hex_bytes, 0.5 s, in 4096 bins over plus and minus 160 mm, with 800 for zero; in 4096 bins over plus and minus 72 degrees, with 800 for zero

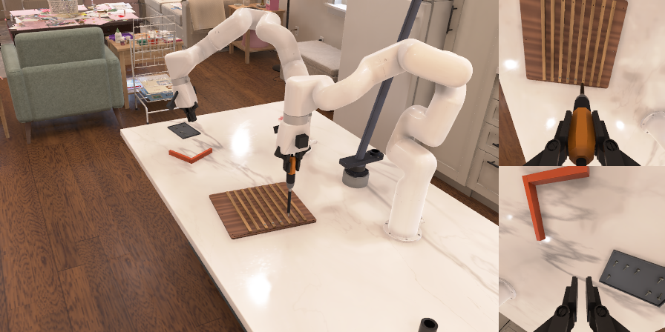R -236 860 1975, 27 96 -13, -75 29 59, 11. L 153 745 1347, -1 100 0, 89 1 46, 27. Camera 1740, 1 49 87, 100 -2 0

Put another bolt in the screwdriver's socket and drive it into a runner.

6D3B6F7A36E876498FE057FF800800800800800FCB
